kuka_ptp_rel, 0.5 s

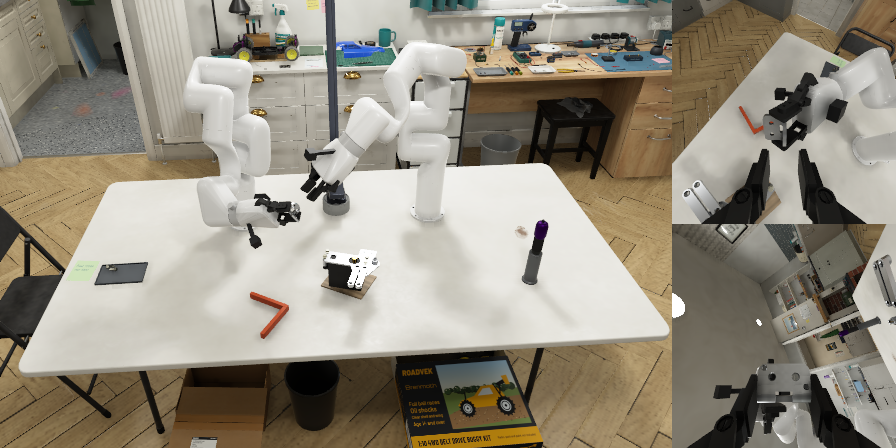R joints -37 -6 26 159 111 99 -33, 443 -157 1051, 41 87 26, -36 42 -83, 49. L joints 9 -11 31 121 49 40 129, 428 -86 1113, 16 -68 -72, -90 -41 19, 30. Camera 1769 -90 1938, -82 4 -58, 6 100 -2

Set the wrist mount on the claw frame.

R: GRIP(37.3)
L: PTP_REL {A1 1.20, A2 6.34, A3 3.30, A4 -1.17, A5 -2.19, A6 -7.41, A7 1.56}
